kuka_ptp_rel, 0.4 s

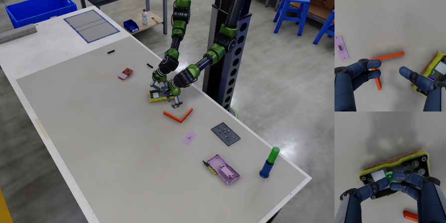R joints -41 20 52 -40 -74 -88, 487 42 807, -6 -3 -100, -76 65 3, 1, tips 0 -10 129, 12 12 131, -12 6 130. L joints 10 8 79 39 -87 73, 544 235 866, 18 3 -98, -1 -100 -3, 34, tips 0 26 130, 12 -25 130, -12 -25 131. Torso joints 767. Base. Camera 1230 1131 1995, -41 -56 -73, -81 59 0

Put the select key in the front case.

R: PTP_REL {A1 -0.25, A2 0.75, A3 -1.68, A4 -0.31, A5 0.24, A6 0.51}
R: GRIP(0.0)
L: GRIP(34.1)
